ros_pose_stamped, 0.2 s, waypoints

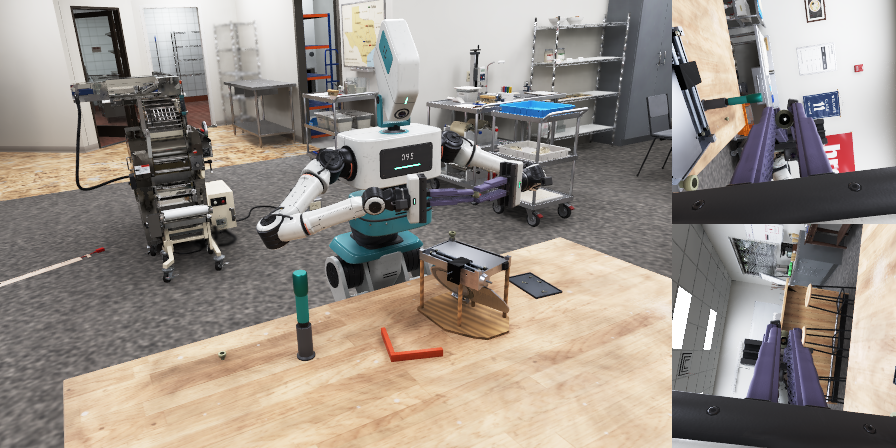R 467 -18 337, 44 90 0, 1 0 -100, 8. L 475 14 337, 19 -98 0, 0 0 100, 19. Base. Camera 1533 -942 768, -85 41 -34, 45 89 -5
right_pose: {position: {x: 0.4672, y: -0.0181, z: 0.3373}, orientation: {x: -0.688, y: 0.157, z: -0.161, w: 0.690}}
right_gripper: {position: 0.0082}
left_pose: {position: {x: 0.4748, y: 0.0140, z: 0.3374}, orientation: {x: 0.703, y: 0.067, z: 0.067, w: 0.704}}
left_gripper: {position: 0.0194}
base: {forward: 0.0000, left: 0.0000, turn_left: 0.000}

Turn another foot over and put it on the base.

right_pose: {position: {x: 0.4674, y: -0.0182, z: 0.3373}, orientation: {x: -0.688, y: 0.157, z: -0.161, w: 0.690}}
right_gripper: {position: 0.0232}
left_gripper: {position: 0.0003}
base: {forward: -0.0002, left: 0.0000, turn_left: 0.000}
